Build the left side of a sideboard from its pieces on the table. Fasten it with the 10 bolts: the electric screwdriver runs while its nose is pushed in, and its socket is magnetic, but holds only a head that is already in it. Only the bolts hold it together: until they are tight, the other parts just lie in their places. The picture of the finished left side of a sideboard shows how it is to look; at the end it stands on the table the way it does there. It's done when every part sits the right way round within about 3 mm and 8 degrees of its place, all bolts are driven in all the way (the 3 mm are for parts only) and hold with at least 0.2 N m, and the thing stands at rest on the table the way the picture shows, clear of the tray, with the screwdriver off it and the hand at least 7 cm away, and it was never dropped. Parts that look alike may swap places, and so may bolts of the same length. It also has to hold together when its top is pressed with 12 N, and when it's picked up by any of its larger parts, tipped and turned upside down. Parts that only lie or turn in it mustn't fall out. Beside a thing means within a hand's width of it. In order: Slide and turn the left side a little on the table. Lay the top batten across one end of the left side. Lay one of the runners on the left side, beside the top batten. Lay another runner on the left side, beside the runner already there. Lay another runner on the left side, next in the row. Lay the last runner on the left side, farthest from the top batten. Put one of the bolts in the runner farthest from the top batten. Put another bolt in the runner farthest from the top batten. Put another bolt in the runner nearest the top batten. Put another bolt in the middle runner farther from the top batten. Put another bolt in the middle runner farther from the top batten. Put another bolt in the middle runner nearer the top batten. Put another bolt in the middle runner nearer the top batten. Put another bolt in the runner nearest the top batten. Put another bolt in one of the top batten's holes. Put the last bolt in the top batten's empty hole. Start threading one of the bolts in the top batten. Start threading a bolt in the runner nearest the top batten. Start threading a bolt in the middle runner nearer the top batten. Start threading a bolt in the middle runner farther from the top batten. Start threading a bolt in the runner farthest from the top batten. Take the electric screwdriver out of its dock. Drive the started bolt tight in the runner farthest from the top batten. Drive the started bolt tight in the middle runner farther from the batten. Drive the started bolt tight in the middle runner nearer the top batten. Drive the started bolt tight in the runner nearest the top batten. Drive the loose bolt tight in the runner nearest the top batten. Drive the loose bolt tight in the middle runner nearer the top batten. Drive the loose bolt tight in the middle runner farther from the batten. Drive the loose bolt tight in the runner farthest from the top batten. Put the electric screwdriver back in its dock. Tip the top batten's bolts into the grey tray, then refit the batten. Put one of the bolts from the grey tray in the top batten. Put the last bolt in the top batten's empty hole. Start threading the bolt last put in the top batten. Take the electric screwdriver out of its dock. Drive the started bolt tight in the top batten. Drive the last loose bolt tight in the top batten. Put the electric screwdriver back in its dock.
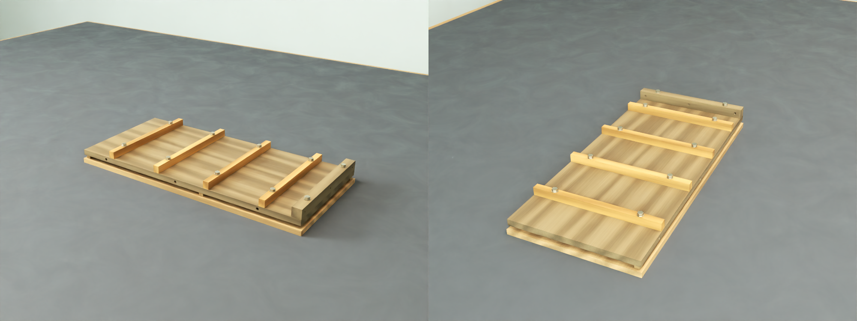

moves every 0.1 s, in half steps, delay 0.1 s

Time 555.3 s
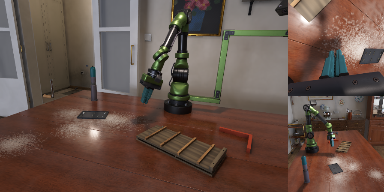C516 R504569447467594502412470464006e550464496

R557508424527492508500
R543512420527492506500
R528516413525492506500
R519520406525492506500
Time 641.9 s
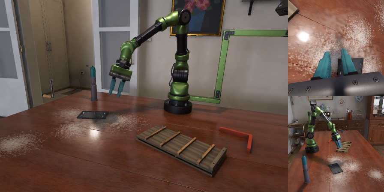C516 R461560446477592469407470481028e539467481

R424518569472510483500
R428522569474510484500
R432530568475512482500
R441542561475512480500
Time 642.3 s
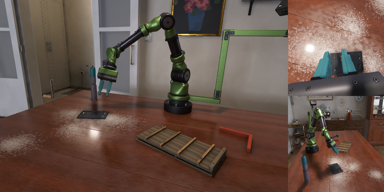C516 R445565461486587452402481494028e519475479

R449556553475510480500
R454568543477508482500
R462574534478508484500
R472566526484508487500
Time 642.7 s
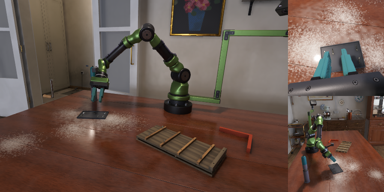C516 R436578470494579439400494502028e502486482

R481552517489506490500
R491532509
R498516502
hold
